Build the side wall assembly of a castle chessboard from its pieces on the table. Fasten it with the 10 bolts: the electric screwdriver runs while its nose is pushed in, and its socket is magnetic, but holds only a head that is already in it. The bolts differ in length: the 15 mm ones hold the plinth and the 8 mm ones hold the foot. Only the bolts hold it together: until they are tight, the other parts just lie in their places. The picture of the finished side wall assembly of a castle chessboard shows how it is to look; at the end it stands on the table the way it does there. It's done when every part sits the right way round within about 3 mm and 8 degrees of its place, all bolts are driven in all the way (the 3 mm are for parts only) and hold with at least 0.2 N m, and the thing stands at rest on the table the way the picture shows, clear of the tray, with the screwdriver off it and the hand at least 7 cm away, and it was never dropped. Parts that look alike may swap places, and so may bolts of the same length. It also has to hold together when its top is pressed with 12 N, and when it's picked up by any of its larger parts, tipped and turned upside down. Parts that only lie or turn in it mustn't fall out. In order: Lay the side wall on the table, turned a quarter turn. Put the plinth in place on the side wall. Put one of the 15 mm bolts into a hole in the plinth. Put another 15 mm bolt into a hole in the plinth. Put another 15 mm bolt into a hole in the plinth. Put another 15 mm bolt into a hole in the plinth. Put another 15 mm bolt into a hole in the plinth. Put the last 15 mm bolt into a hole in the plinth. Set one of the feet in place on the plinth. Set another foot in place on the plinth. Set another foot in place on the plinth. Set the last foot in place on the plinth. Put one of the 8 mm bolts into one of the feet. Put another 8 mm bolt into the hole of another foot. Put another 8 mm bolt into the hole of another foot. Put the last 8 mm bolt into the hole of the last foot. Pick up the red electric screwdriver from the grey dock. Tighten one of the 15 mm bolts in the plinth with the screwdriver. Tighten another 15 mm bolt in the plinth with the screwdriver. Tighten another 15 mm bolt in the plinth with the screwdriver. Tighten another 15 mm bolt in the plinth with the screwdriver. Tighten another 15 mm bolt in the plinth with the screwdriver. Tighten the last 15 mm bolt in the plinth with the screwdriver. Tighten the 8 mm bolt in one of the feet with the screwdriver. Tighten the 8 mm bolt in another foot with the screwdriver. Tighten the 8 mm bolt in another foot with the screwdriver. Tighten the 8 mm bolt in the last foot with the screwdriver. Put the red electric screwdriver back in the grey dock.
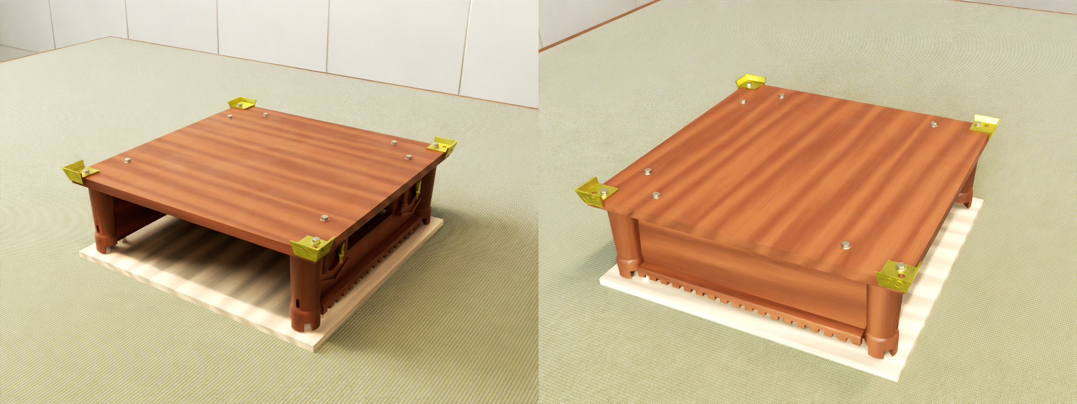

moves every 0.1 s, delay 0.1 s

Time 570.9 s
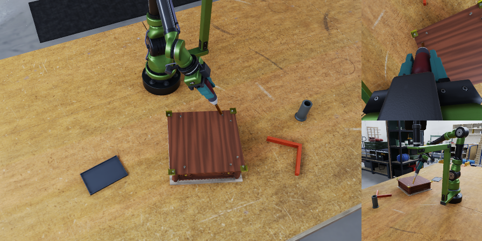C554 R525712437553585498486507401034e475638508

R471487491501513516500
R465487493502515518500
R463488496503516518500
R468491500503514516500
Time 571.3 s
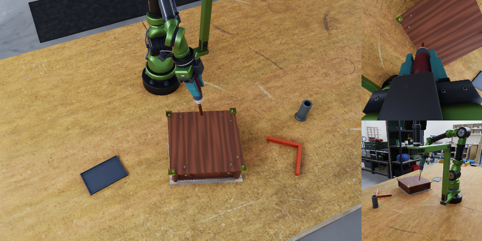C554 R512707433530595492466503406034e475639512

R475496502503511513500
R485501502502507508500
R494505501
R498506501501501501500
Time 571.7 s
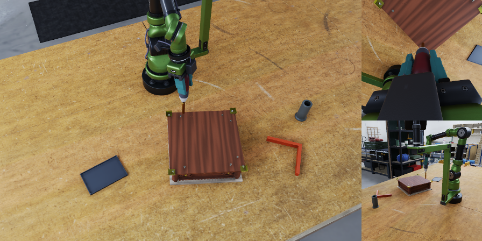C554 R503706434514599492453499412034e475639513

R499504501
hold
hold
hold
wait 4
